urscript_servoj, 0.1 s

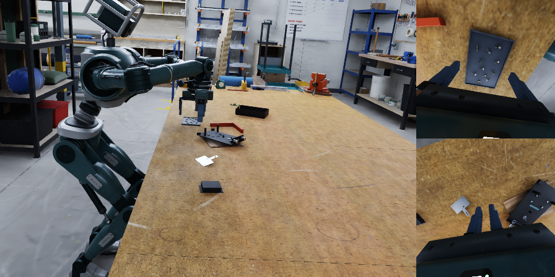R joints 103 57 -93 106 -81 96 -131, 440 -270 143, 0 0 -100, 0 100 0, 16. L joints 91 50 -95 116 -91 88 -24, 401 197 47, -1 4 -100, -100 0 2, 110. Torso joints 259. Base. Camera 426 -1714 511, 3 95 -30, 100 -2 6
servoj([1.8014, 1.0017, -1.6160, 1.8451, -1.4132, 1.6824, -2.2917]) # right
rq_move(217) # right
servoj([1.5907, 0.8762, -1.6567, 2.0266, -1.5934, 1.5444, -0.4256]) # left
rq_move(1) # left
set_torso([0.259])
set_base([0.000, 0.000, 0.0000])

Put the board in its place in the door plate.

servoj([1.6236, 0.8741, -1.6288, 2.0251, -1.5494, 1.5846, -0.4267]) # left
set_base([0.000, 0.000, -0.0002])
